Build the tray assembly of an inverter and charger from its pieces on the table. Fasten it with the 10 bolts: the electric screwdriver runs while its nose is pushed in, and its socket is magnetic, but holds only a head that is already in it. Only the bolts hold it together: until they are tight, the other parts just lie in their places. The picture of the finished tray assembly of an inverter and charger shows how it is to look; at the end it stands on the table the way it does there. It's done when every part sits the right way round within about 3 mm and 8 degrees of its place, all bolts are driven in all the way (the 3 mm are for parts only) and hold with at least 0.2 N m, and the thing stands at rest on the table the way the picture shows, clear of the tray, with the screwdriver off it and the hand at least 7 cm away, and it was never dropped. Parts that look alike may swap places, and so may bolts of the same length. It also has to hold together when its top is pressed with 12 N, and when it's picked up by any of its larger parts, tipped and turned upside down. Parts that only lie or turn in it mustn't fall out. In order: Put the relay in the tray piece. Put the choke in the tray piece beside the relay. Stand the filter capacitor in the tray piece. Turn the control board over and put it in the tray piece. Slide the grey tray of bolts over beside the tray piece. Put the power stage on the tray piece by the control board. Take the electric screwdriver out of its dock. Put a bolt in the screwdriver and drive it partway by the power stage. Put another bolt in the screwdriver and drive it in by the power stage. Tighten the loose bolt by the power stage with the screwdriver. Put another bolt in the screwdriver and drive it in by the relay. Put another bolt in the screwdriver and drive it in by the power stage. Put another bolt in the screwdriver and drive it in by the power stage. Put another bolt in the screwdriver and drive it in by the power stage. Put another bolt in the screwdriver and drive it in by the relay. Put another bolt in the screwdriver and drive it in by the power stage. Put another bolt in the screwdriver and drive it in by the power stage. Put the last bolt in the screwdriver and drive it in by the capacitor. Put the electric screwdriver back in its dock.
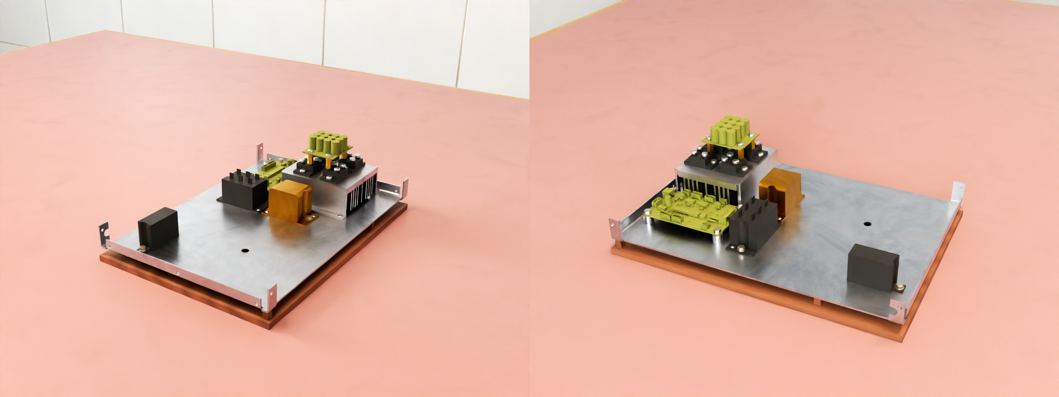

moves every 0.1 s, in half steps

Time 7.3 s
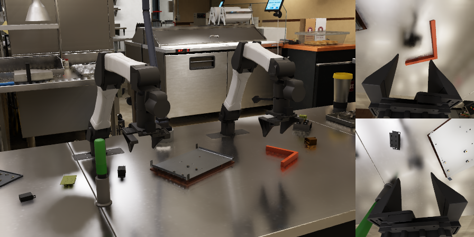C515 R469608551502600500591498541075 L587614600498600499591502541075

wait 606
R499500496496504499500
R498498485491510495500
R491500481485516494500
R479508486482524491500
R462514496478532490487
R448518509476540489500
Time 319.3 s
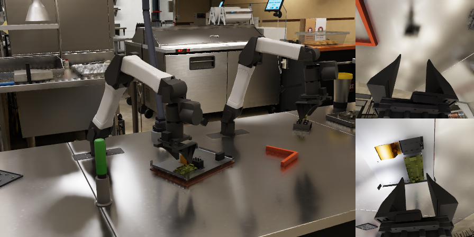C515 R505619562509599492574488434055 L630607637511599495569496573064

R417388463481464487500 L576502639517484507500
R400392463478460490481 L566502644516484509505
R390392464474458491500 L559506649516484509500
R384396470471456494490 L549508654516484511500
R377402479469452498500 L540508656514484510500
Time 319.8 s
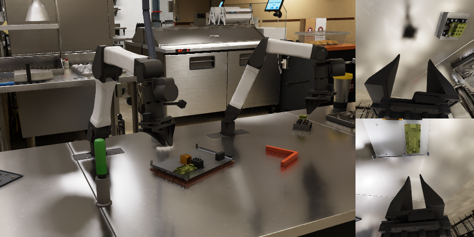C515 R489601551519596478582473449024 L643607662510599502556493582069

R374410484468450504491 L533508654513484512505
R371414479464448509500 L524510648511484511500
R369436471469448516495 L516512633509486511500
R367474462479448525500 L506512607508490510500
R363500454485446531500 L500510577506494510500
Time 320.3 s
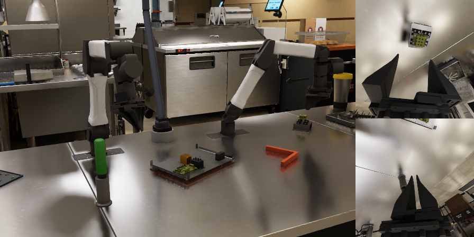C515 R466587542521591463591469474009 L649608688506600507544491589074

R360508452489446532500 L500508548
R355504454491446535500 L499506527
R351504460492446535500
R349504467494446536500 L499506510505504505500
R345500475497446534500
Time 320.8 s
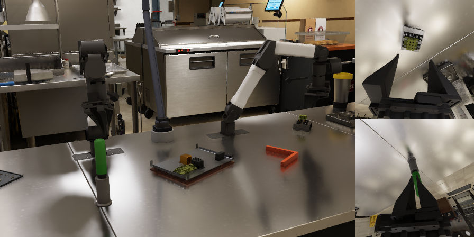C515 R438588533511591459599486497009 L649608693505600507542491590074

R346498479499446535500
R347496483501446535500
R350498488501444534500
R351498499503444534500
R349498507505444535500
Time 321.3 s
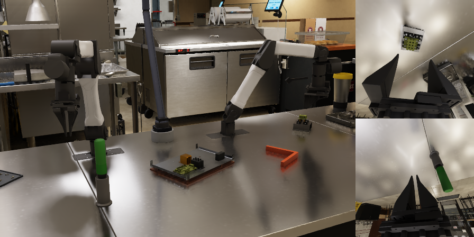C515 R409587529502591458598507519009 L649608693505600507542491590074

R349496513507446535500
R351494515508446533500
R352494520509446534500
R354494527510446532500
R358496536512446530500
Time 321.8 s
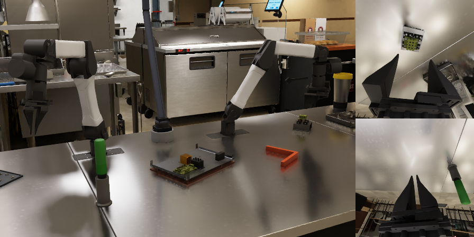C515 R379585533491591459588526540009 L649608693505600507542491590074

R362500541515448529500
R364510542518448526500
R368526537521450520500
R371548531525452513500
R375570526528454505500
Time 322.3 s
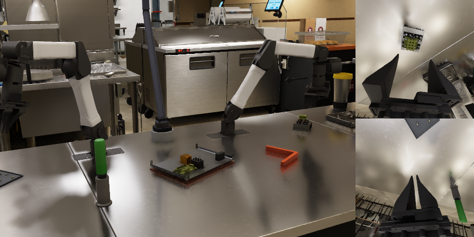C515 R353587541484592465572535560009 L649608693505600507542491590074

R381588526529454500500
R386598529529456493500
R395604536527456491500
R402606542524458488500
R408608548520462487500
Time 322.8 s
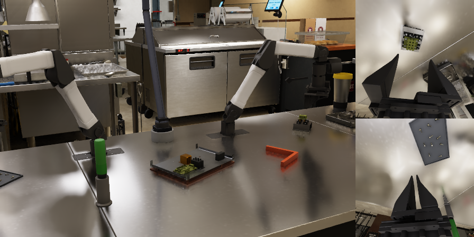C515 R330604548490597479560522577009 L649608693505600507542491590074

R417610548516468486500
R426614542509474488500
R444612532505480489500
R462600517502484492500
R482592505
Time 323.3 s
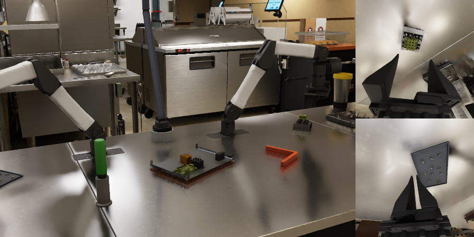C515 R317621558499599488552511585009 L649608693505600508542491590074

R498582499500490494500
R504568495
R502552492497494495500
hold
hold
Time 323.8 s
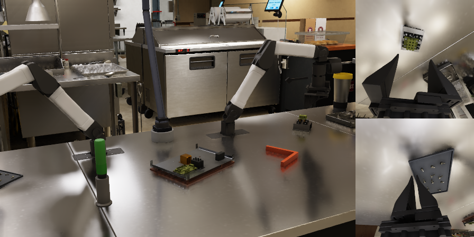C515 R317629559501599489550509586009 L649608693505600508542491590074

hold
hold
hold
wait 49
R500532494501496498500
R498534493504496501500
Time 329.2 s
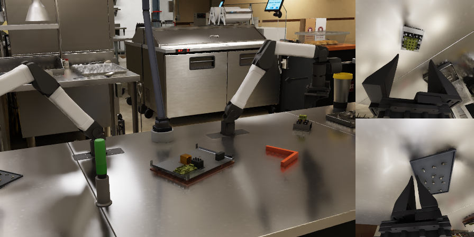C515 R317629559500599488549510586009 L649608693505600508543491590074

R500538494506494502500
R503542497
R505544497
R505542497507494498500
hold
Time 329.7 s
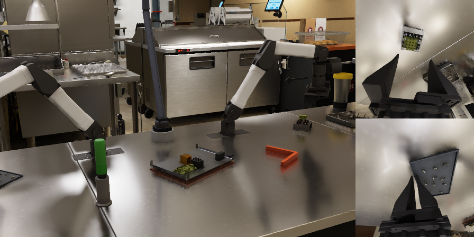C515 R318631558500599489549509587009 L649608693505600508543491590074

R499532498506496500500
R498528499
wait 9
R496528499
R494530498504496501500
R494534500
R495536503
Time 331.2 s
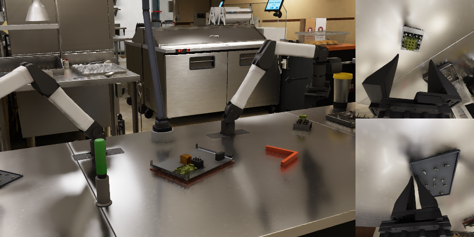C515 R317632558500599489548509587009 L649608693505600508543491590074

R498538506
R500538506
hold
R499530504504498499491
hold
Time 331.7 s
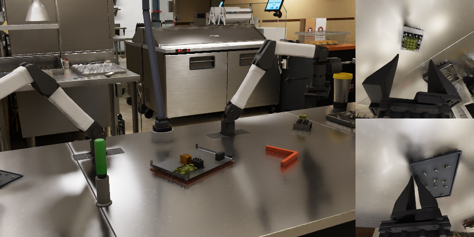C515 R317633558500599489548509587005 L649608693505600508543491590074

hold
hold
hold
R499530504504504499500
hold
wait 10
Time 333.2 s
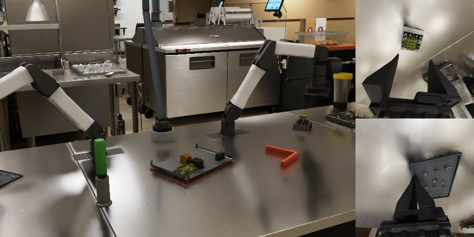C515 R317633558500600490545509589003 L649608693505600508543491590074

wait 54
R499520502502504501500
R502496494497504503500
R508480486493504504500
R522482479491504502500
R538486473490504499500
